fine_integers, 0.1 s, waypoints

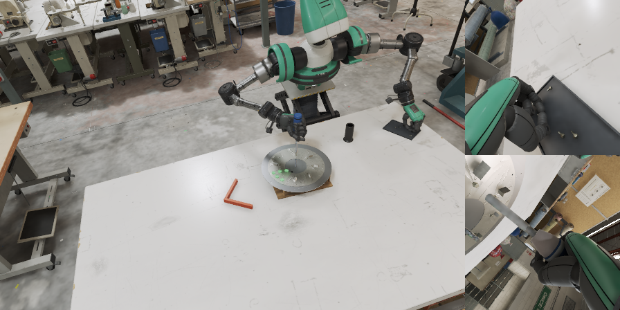R 594 -313 199, 99 -9 -7, 8 98 -17, 0, tips 35 64 103, 20 37 69, 5 36 69, -9 32 65, -22 30 62. L 532 292 -1, 0 0 -100, -98 -21 0, 0, tips 17 -40 107, 19 -53 108, 6 -43 74, -10 -40 66, -21 -39 60. Base. Camera 1561 -770 1064, -75 12 -66, 26 96 -13
59428,-31304,19926,-606,16473,-1996,0,3514,6384,10259,1975,3733,6883,541,3599,6869,-943,3180,6491,-2152,2986,6234,53195,29190,-55,24437,-19679,-21,0,1712,-3956,10662,1894,-5259,10817,612,-4307,7426,-979,-4040,6613,-2149,-3922,5981,0,0,0

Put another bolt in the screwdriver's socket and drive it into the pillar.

59344,-31367,20030,-614,16542,-2071,0,3417,6588,10174,2091,4414,5709,483,4382,5849,-1052,4050,5355,-2144,3944,4756,53225,29216,-51,24551,-19491,-47,0,1819,-4409,10309,1989,-4655,10449,612,-4306,7182,-979,-4040,6314,-2098,-3922,5783,-56,-44,1
